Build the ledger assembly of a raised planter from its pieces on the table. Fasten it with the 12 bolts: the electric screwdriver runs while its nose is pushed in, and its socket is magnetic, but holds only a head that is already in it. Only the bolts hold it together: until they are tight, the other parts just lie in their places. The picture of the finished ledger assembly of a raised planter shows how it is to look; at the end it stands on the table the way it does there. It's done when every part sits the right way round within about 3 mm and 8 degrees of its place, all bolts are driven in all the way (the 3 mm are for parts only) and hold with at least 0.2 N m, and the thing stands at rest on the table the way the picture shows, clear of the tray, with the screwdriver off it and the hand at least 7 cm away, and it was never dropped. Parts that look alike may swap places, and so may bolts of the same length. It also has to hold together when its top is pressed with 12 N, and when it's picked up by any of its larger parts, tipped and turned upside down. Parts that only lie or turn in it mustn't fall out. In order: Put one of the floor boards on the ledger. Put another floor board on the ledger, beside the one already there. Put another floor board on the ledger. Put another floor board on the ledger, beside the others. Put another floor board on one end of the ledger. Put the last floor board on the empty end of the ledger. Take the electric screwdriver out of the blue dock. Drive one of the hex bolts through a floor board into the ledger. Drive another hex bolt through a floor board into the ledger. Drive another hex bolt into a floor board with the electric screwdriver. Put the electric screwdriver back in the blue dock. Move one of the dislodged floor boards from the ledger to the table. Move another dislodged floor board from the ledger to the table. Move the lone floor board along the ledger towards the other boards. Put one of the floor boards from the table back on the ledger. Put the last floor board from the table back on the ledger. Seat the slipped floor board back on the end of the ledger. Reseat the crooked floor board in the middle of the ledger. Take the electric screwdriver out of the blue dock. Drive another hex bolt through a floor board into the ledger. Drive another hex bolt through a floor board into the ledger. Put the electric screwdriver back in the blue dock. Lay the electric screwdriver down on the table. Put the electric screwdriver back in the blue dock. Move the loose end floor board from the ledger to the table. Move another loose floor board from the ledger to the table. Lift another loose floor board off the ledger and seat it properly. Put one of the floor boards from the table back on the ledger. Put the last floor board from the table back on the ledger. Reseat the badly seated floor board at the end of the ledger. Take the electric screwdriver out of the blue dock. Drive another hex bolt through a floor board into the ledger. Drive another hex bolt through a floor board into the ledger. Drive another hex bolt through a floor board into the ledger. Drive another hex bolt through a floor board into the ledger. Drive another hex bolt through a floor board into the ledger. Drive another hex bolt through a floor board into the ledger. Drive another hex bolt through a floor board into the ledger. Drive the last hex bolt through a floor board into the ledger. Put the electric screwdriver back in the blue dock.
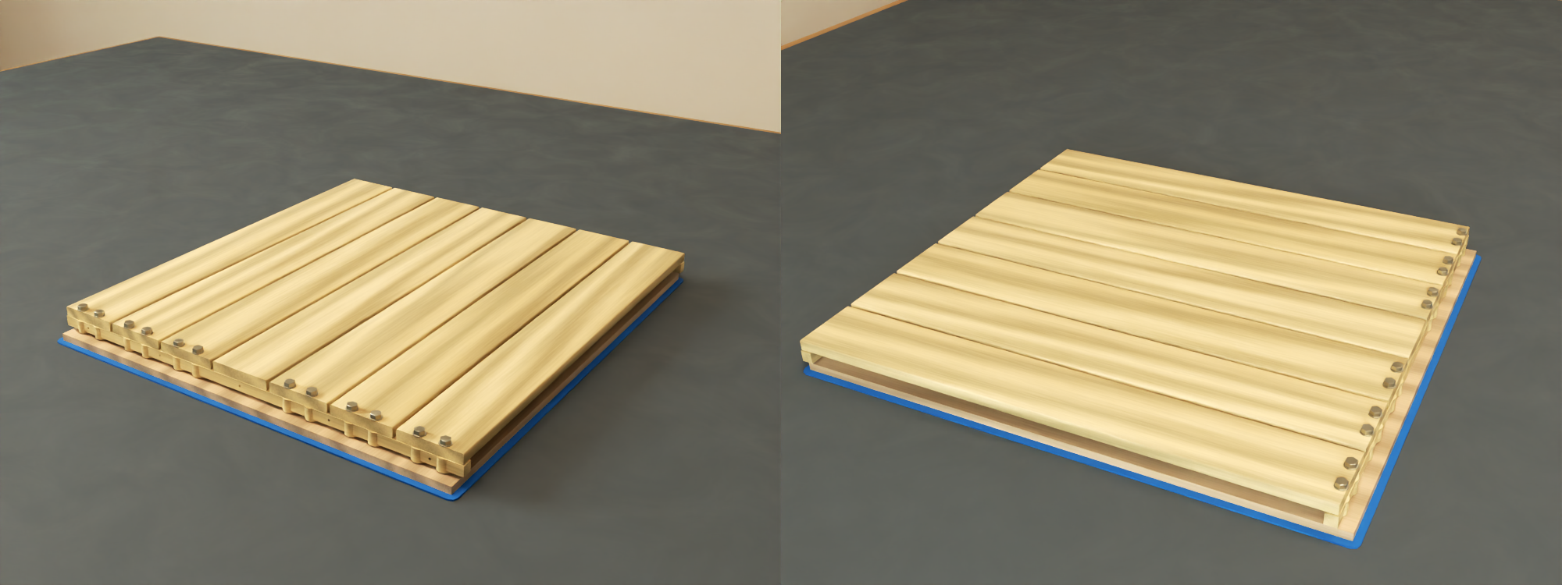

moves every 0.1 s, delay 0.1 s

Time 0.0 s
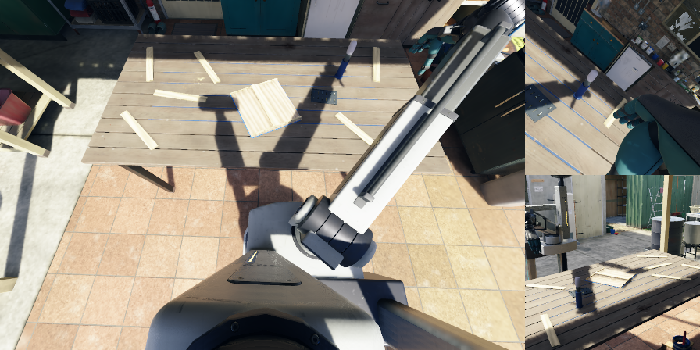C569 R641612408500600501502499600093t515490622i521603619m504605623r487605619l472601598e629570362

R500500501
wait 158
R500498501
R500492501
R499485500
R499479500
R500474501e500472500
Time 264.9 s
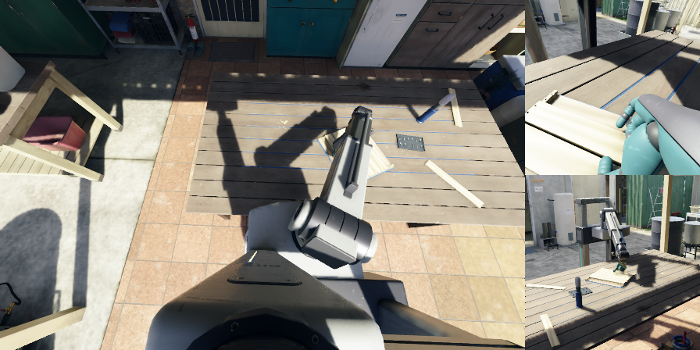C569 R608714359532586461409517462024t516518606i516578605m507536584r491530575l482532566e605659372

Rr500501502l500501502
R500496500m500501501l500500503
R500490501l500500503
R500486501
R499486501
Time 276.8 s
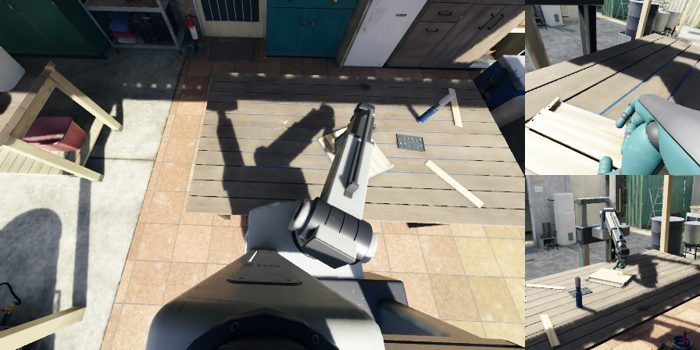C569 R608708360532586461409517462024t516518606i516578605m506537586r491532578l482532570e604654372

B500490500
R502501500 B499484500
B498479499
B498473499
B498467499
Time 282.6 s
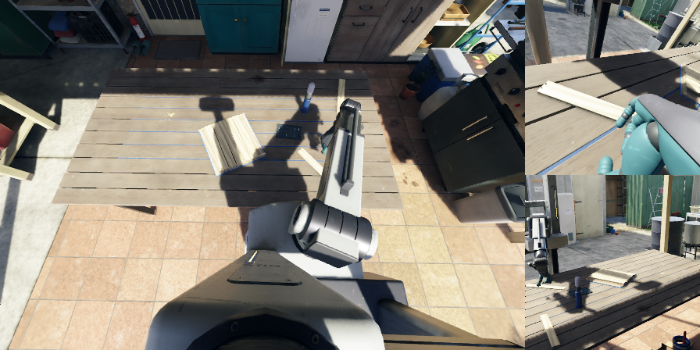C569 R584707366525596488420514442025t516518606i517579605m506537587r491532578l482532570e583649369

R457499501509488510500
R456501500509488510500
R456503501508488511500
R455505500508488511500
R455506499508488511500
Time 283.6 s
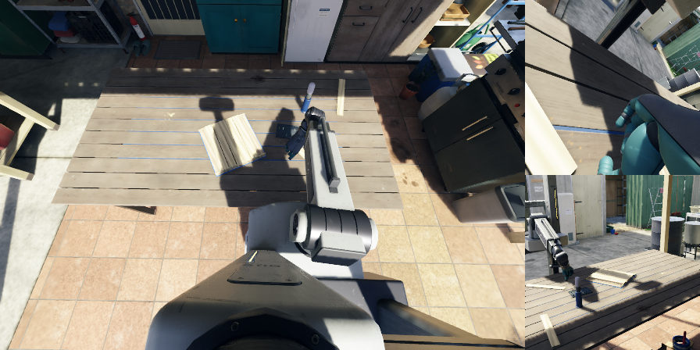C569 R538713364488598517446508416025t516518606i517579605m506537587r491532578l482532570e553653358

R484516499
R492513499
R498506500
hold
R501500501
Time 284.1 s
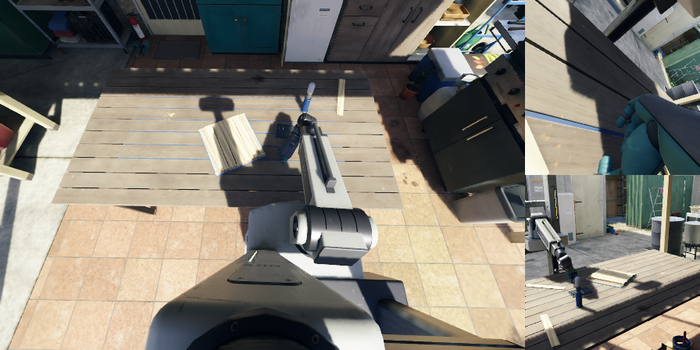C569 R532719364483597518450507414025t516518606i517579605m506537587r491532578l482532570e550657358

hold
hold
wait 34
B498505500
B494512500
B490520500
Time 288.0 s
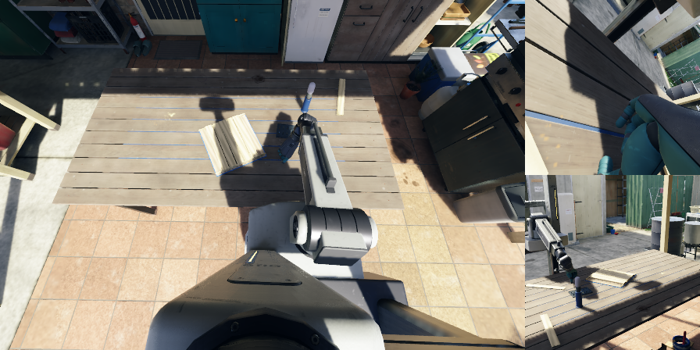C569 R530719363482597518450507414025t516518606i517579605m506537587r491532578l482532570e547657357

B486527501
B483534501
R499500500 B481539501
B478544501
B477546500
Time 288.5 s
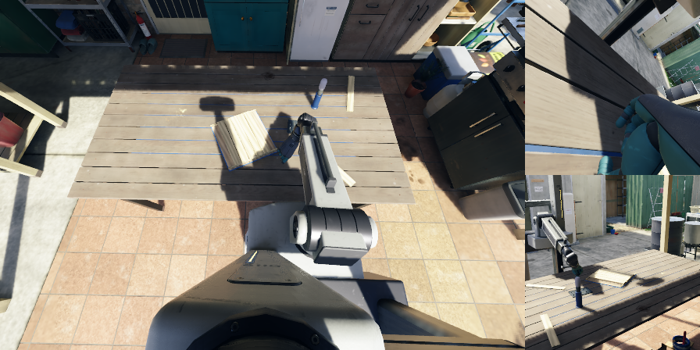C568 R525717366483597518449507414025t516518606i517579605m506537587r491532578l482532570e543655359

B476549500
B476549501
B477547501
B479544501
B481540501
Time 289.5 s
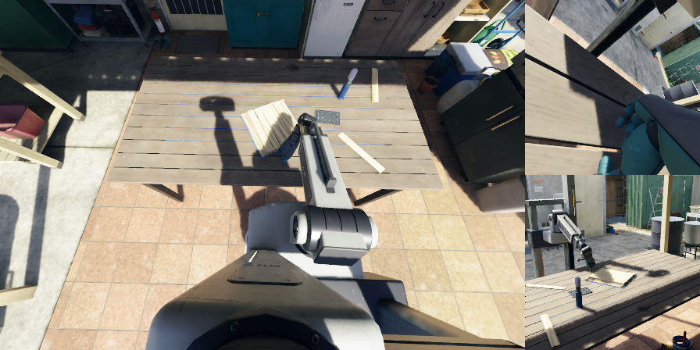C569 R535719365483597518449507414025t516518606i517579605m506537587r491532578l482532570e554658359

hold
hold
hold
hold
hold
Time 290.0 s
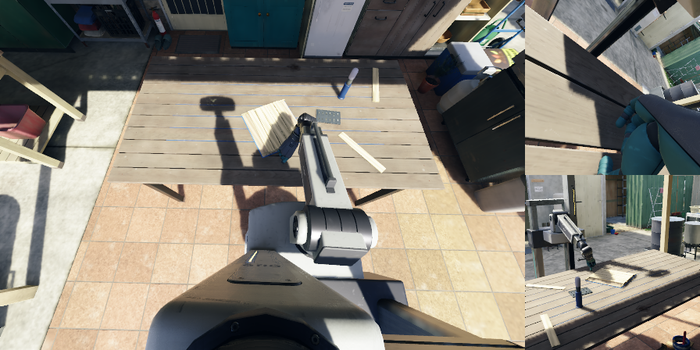C569 R536719365483597518449507414025t516518606i517579605m506537587r491532578l482532570e554658359

hold
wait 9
R502499501500501500500
R508496500500503500500
R514493500500507500500
R517494500500512500500
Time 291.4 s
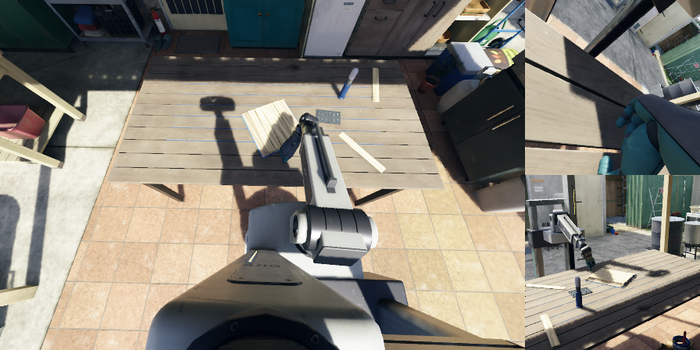C569 R539717365484597519445507417025t516518606i517579605m506537587r491532578l482532570e558656358

R518497501500516500500
R518498501500518500500
R518499500500519500500
R518499499500519500500
R519499500500519500500
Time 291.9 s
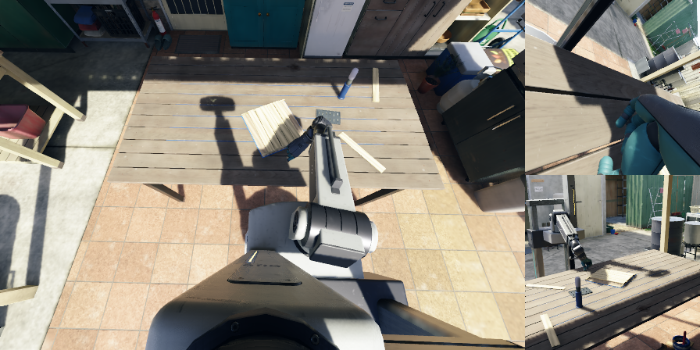C569 R550716365491597524418507443025t516518606i517579605m506537587r491532578l482532570e569655351

R520499502500518500500
R521499505500518500500
R522499507500518499500
R523500508500518499500
R524500509500518500500
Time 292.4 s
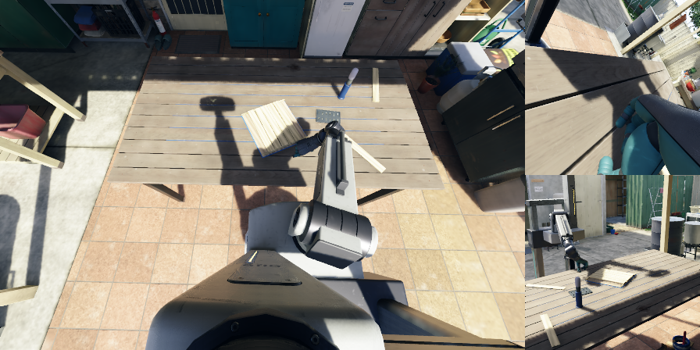C569 R561716367499597525405507471025t516518606i517579605m506537587r491532578l482532570e579654345

R525500509500519500500
R526499507500519499500
R527498506500518499500
R527499506501518500500
R527500505501519500500
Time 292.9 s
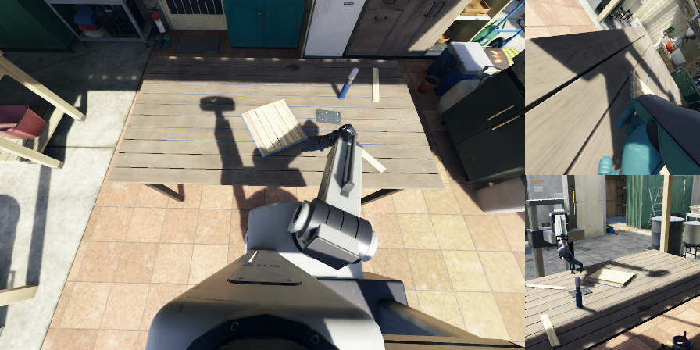C569 R576715371507597524400506505025t516518606i517579605m506537587r491532578l482532570e589654341

R528500504500519499500
R528499503500518499500
R528499502500518500500
R528499501500519500500
R528500501500519499500
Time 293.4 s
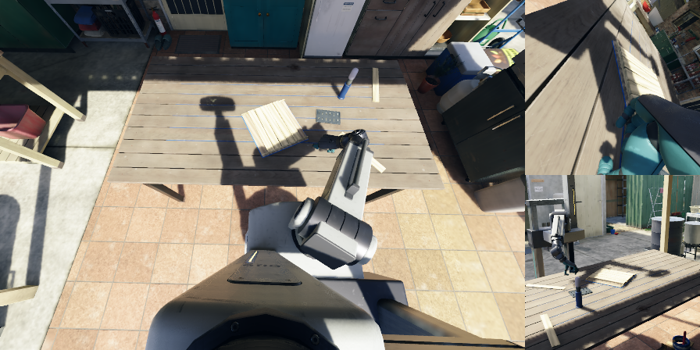C569 R593715372516597519410506543025t516518606i517579605m506537587r491532578l482532570e598654335

R528500501500518499500
R529500500500518499500
R529500499500518499500
R528499499500519499500
R528498499500519499500
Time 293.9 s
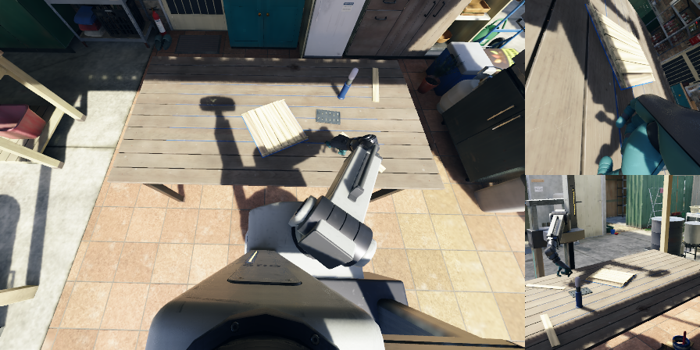C569 R607714371521597513428506569025t516518606i517579605m506537587r491532578l482532570e604653330

R528499498500518499500
R527500498500518500500
R526499497500518500500
R526499496500519499500
R526500495499519499500
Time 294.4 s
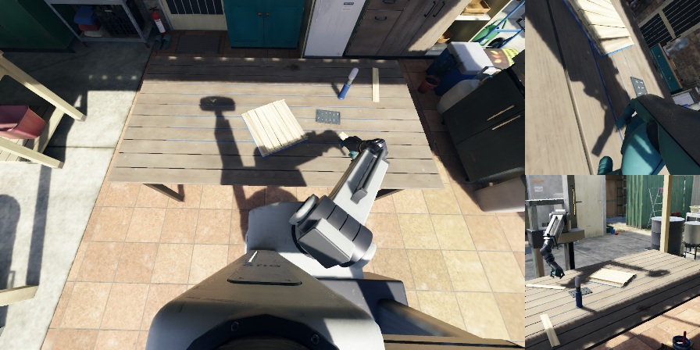C569 R622714369524597505456506590025t516518606i517579605m506537587r491532578l482532570e609653326

R526500495499518499500
R525499495500518499500
R524499493500518499500
R522500492500518499500
R521501491500519499500
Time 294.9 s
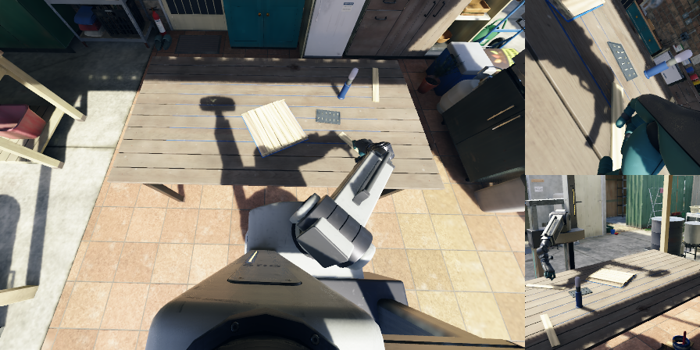C569 R636714364524597497490506599025t516518606i517579605m506537587r491532578l482532570e613653323

R520501490499519499500
R520501489499518500500
R520500489500518500500
R520500488499519499500
R518500487499518499500
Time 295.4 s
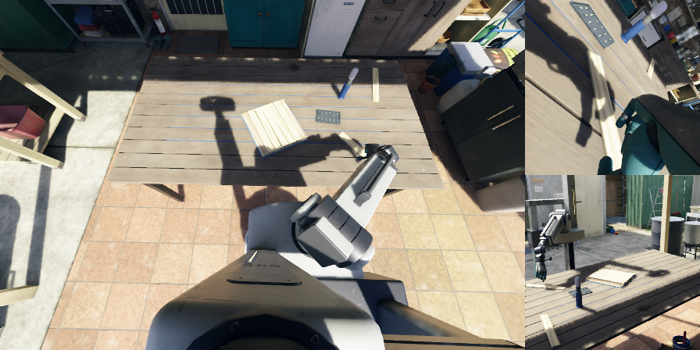C569 R647714357521597488525506597025t516518606i517579605m506537587r491532578l482532570e615653321

R517500487499518499500
R517500486499519499500
R516501485499519499500
R515501483500518499500
R514501482499519500500
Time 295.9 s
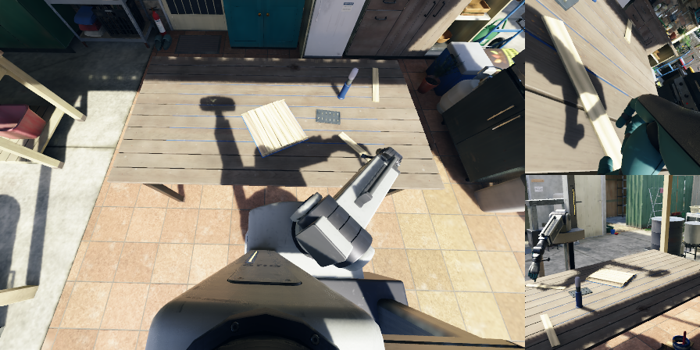C569 R656714348516597482556506583025t516518606i517579605m506537587r491532578l482532570e617653318

R513501482499519500500
R512501482499519499500
R510501481499518499500
R509501480499518500500
R509501478499519500500
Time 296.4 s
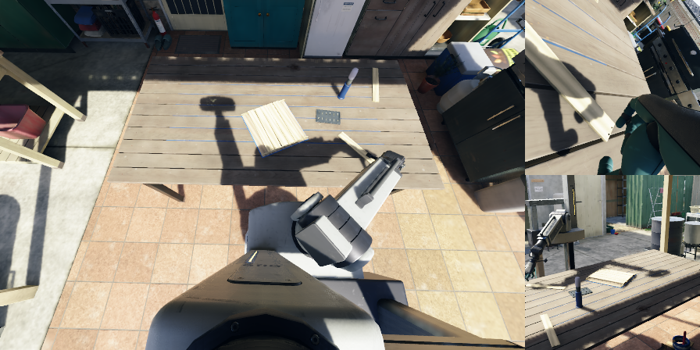C569 R662715338509597478581506558025t516518606i517579605m506537587r491532578l482532570e619654316

R508502478499519500500
R507502477499519500500
R506502476498519500500
R504502477498518500500
R503502477499518500500
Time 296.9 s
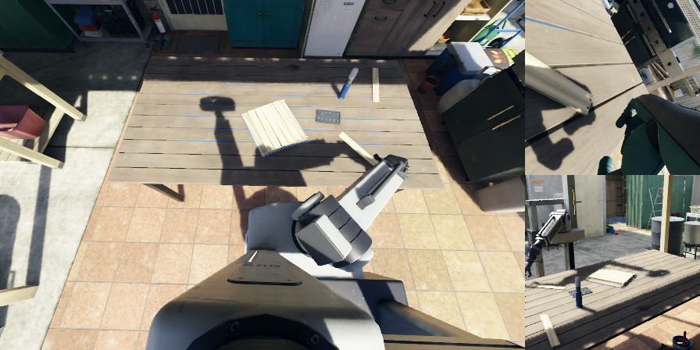C569 R665716325500597476596507526025t516518606i517579605m506537587r491532578l482532570e621654313

R504501479499519500500
R507501481499519500500
R511502484499518500500
R513504486498516500500
R514506488498510500500
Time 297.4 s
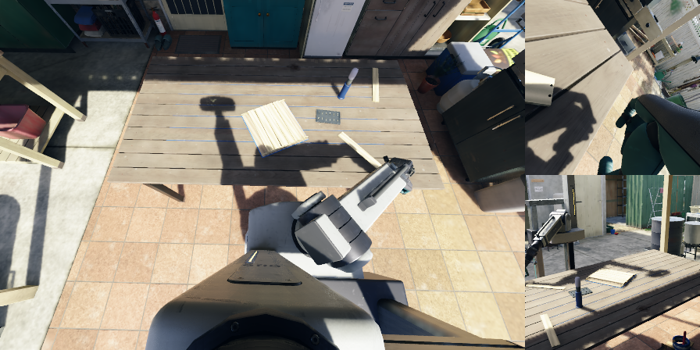C569 R670717315492597477600507493025t516518606i517579605m506537587r491532578l482532570e626655312

R513506490
R508504495
hold
hold
hold
hold
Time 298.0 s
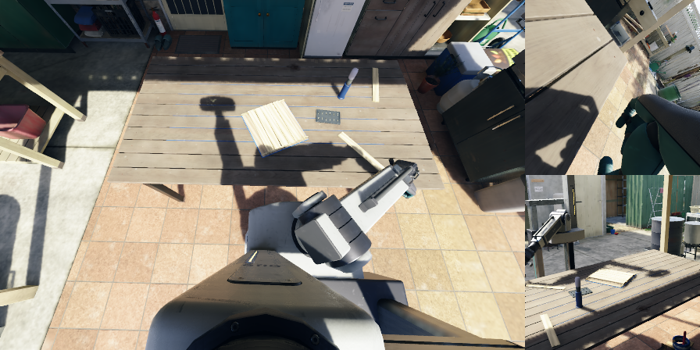C569 R673719312491597477599507490025t516518606i517579605m506537587r491532578l482532570e630657311

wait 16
R499497505501499500500
R497493512503497500500
R493491521506493499500
R490492528508490499500
R488494532510489500500
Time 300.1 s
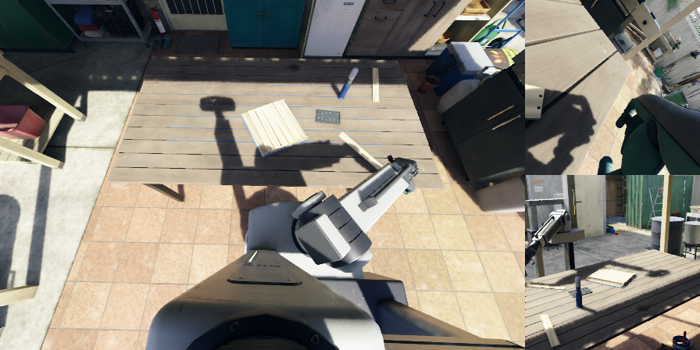C569 R671716320494598483600506500025t516518606i517579605m506537587r491532578l482532570e626654312

R486496534512487501500
R485498536512486502500
R485499539512487502500
R484499541512487503500
R484499540512486503500
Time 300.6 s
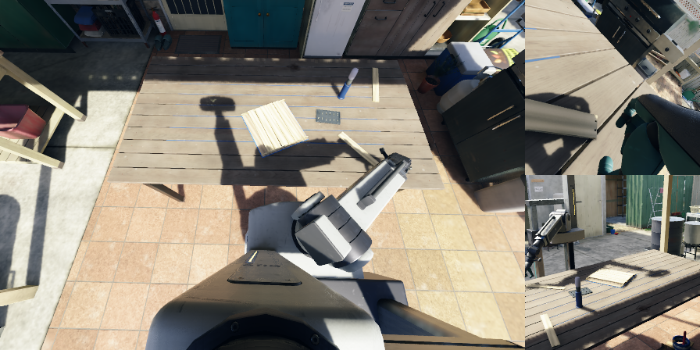C569 R662714343492600504596507528025t516518606i517579605m506537587r491532578l482532570e622653315

R483500539512486504500
R480501538512486505500
R479502537511487505500
R478502538511487506500
R480503536510487506500
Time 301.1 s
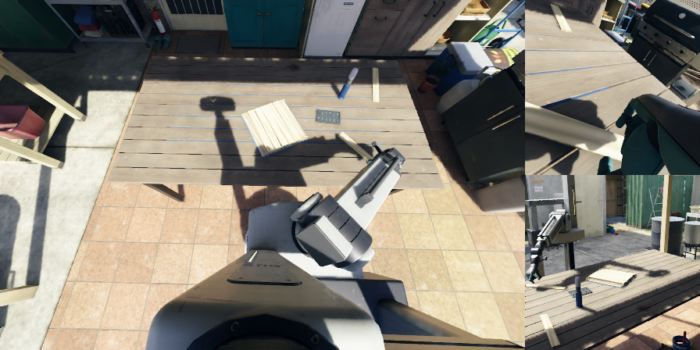C569 R652715361482597519586507550025t516518606i517579605m506537587r491532578l482532570e621656321

R483503531509488506500
R487504524507491505500
R490505519505495503500
R493505513503497502500
hold
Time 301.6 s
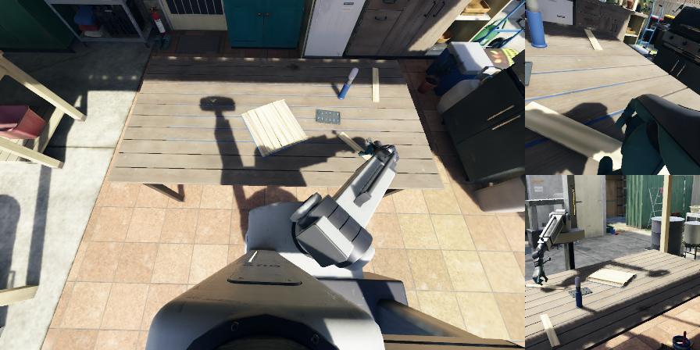C569 R645717373472593525578506562025t516518606i517579605m506537587r491532578l482532570e622660326

hold
hold
R500500501
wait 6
R499502501
R498506501
R498509502
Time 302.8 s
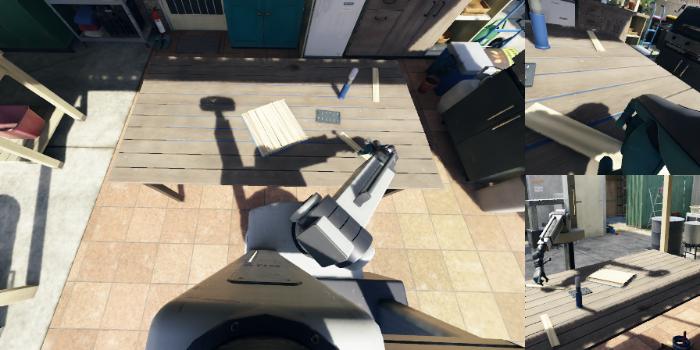C569 R644718374472592526578506563025t516518606i517579605m506537587r491532578l482532570e622661326

R498510502
R498510502
R499508501
R500505501
R500504501
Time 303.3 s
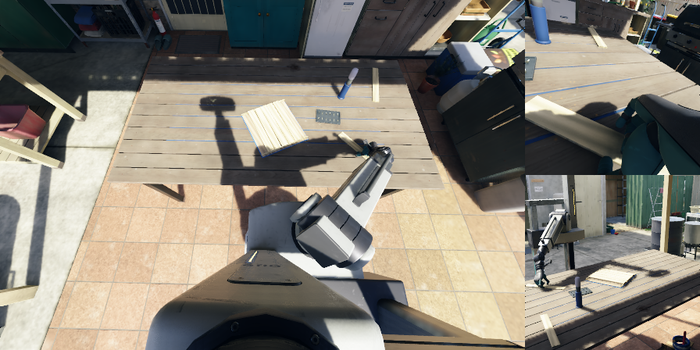C569 R644722374472592526578506563025t516518606i517579605m506537587r491532578l482532570e621665327

R500504501
hold
hold
Ri499500500
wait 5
Rt500503499i500498501
R499502500t500504498i500496501
Rt500504498
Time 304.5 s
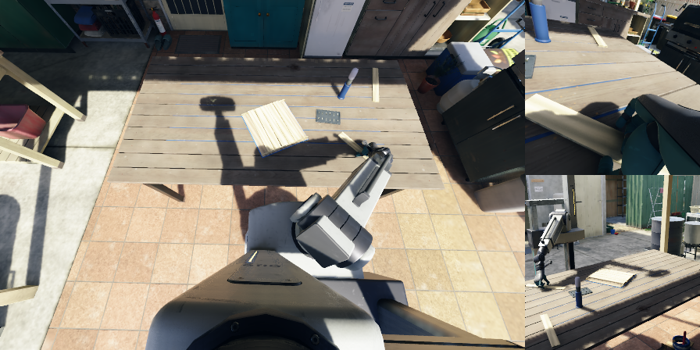C569 R644723374472592526578506563022t516520605i517578605m506537587r491532578l482532570e621665327

Rt500504498i500495500
Rt501505499i500495500
Rt501505500i500495500
Rt500501500i500499500
Rt501504499i501496499m500499498r500499497l501500499
Rt501507498i501492498m500498496r500499496l501499496
Rt501508497i501491497m500498496l502499496
Rm500498496r500499496l502499496
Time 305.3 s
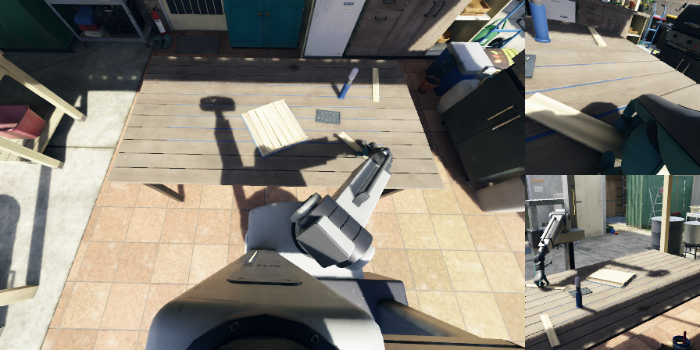C569 R644723374472592526578506563015t517524604i517573605m506535583r491531576l483531567e621665327

Rm501498496r500499496l502500496
R499503501t501509497m501499496r500499496l501499496
Rm500499496r500499496l501499496
R500503502i501493499m500499496r500499496l500499496
Rm500499496r500499496
Rt501508498m500499496r500499496
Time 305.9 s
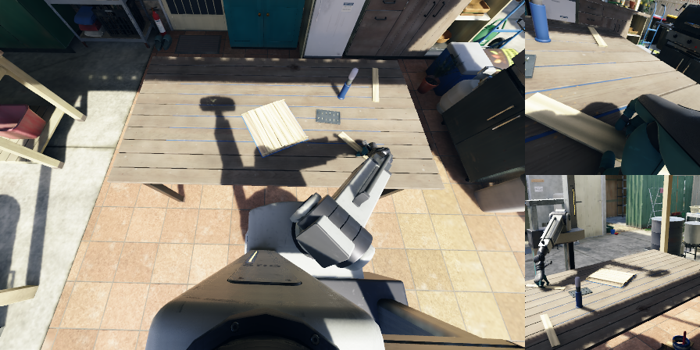C569 R644723374472592526578506563014t517524604i517572604m507533576r492529569l484530559e621665327

Rm500499496r500499496l500501498
Rm500500496r500500496
Rr500500496
R499502501m500501498
R499498501t501509497m500500498r500500497
R500494501
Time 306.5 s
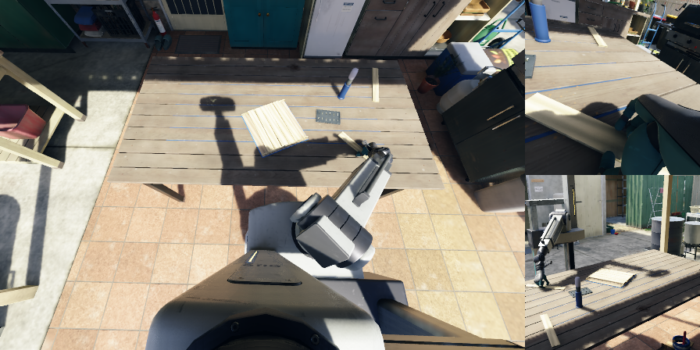C569 R644723375472592526578506563013t517524604i517572604m507532571r492528565l483531557e621665327

R500492501t501510497
R500490500i501492497
R499488500i501491497
R499486501
R499485501
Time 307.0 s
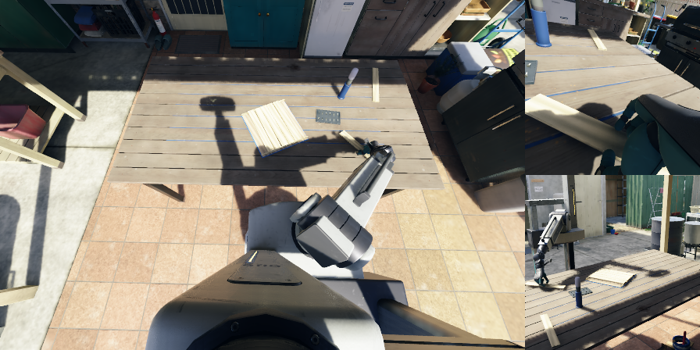C569 R643717374472592526578506562012t517525604i517573605m507532570r492528565l483531557e621660326

R500487501t500508497
R500493501
hold
hold
hold
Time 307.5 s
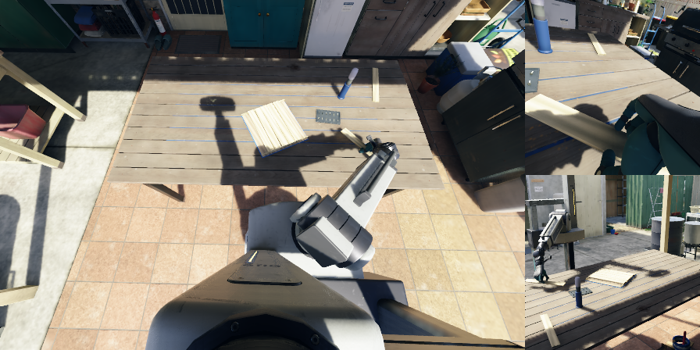C569 R643713374472592526578506563012t517525604i517573605m507532570r492528565l483531557e621657326

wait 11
R499499502
R493495506
R486492511499501500500
R478491518499502501500
R472492523500502501500
R466493528500503501500
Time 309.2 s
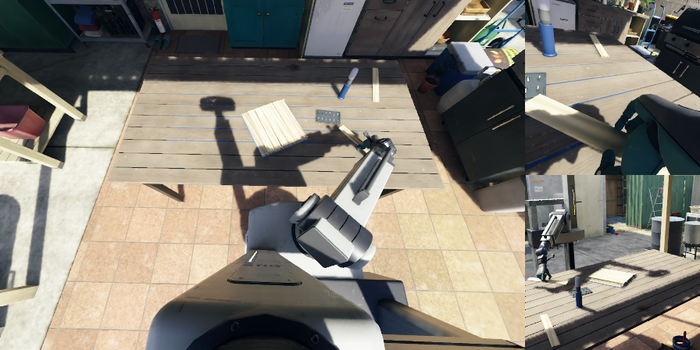C569 R636710380471592526579508561012t517525604i517573605m507532570r492528565l483531557e613653332

R462495531500504501500
R459496531500504502500
R459496530500503502500
R459497531500503501500
R459499531501503501500
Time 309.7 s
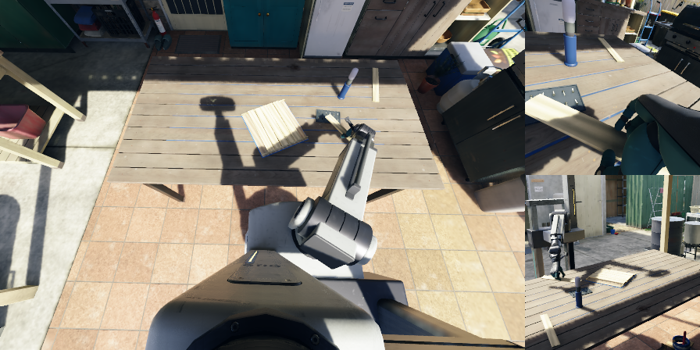C569 R615707396471592527583509556012t517525604i517573605m507532570r492528565l483531557e594651346

R457500530501503502500
R456500527500503502500
R456501526500504502500
R456503526500504502500t499508497
R455504525500503502500
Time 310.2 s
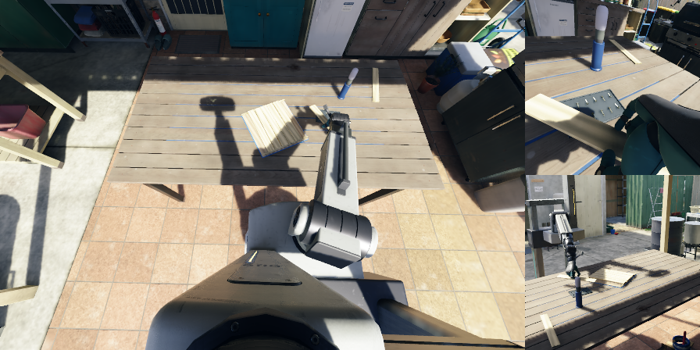C569 R589708413471591530586511549012t517525604i517573605m507532570r492528565l483531557e575652359

R454504524500503501500
R453505522500503501500
R454506521501503502500i502490496
R455506521501503502500
R456506520500503502500
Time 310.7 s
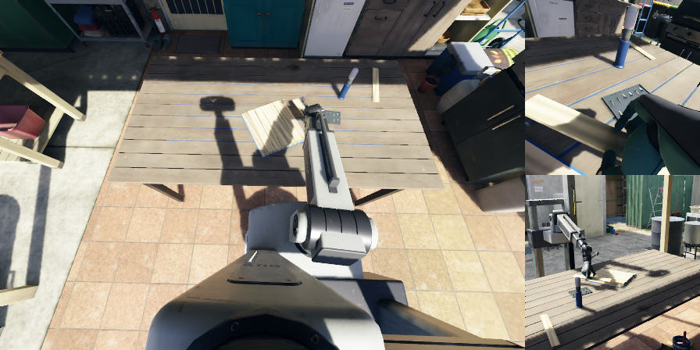C569 R566710424471590532589513545012t516526604i517573605m507532570r492528565l483531557e553655370

R463507518t501508497
R472509514500501501500
R481510509500501501500
R488509505
R496505502
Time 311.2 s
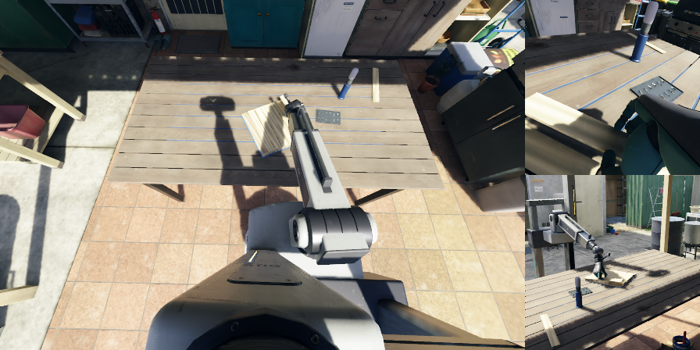C569 R550715431471590533590514541012t516526604i517573605m507532570r492528565l483531557e542659377

hold
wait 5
R500500501
hold
hold
hold
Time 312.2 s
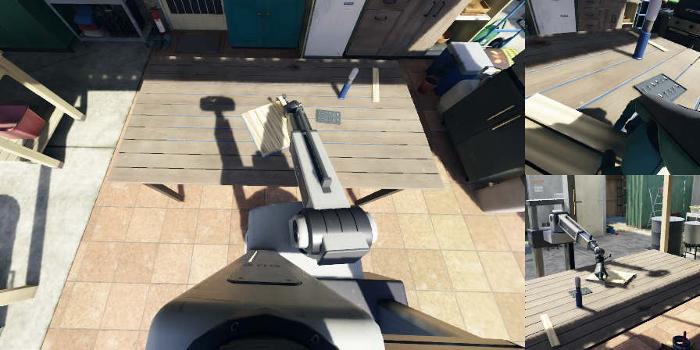C569 R549715431471590533590514542012t516526604i517573605m507532570r492528565l483531557e541659377

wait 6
R501500500
R502500499499501500500
R503500499498501499500
R502500499497501499500
R502500499497501499500
R502500498497501499500
hold
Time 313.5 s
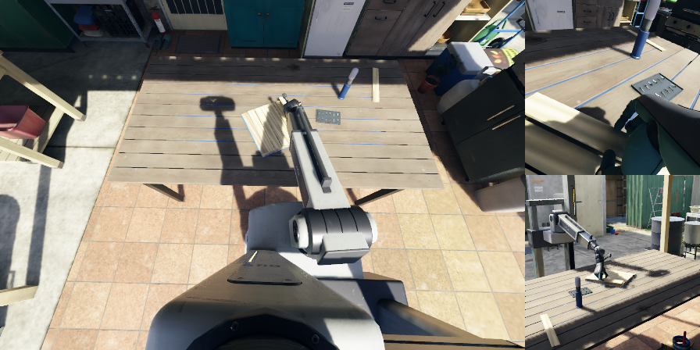C569 R550715430473592529591515539012t516526604i517573605m507532570r492528565l483531557e541658378

R501502500
R501503500499500500500
R501504500
R501504500
hold
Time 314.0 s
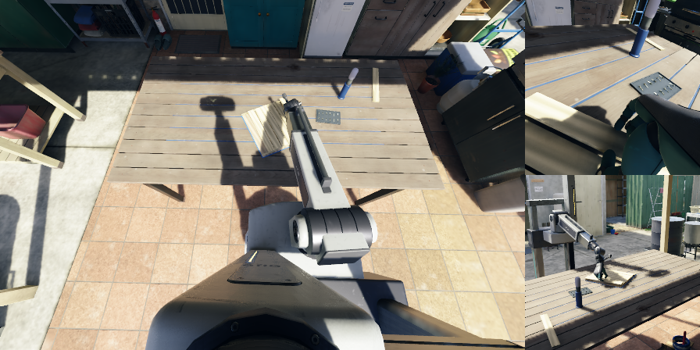C569 R550717430473592528591515539012t516526604i517573605m507532570r492528565l483531557e541659379

R501501500
hold
hold
hold
Rt501508497
hold
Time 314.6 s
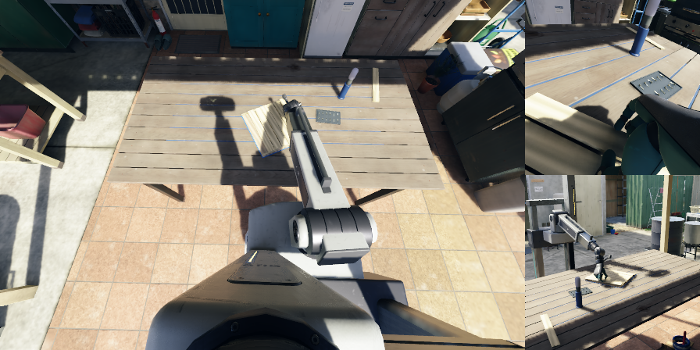C569 R550717430473592528591515539012t516526604i517573605m507532570r492528565l483531557e541659379

hold
hold
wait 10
Rt501508498
hold
hold
